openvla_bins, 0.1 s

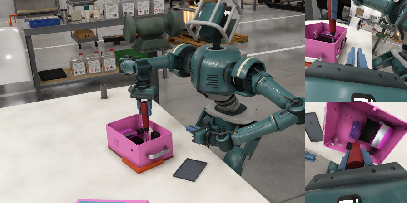R -34 50 1584, 6 94 34, -94 -7 34, 34. L 165 118 1546, -57 -20 80, 82 -25 52, 9. Base. Camera 833, -5 -93 -38

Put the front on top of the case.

128 128 127 130 128 129 1 128 128 128 128 128 128 22 128 128 128
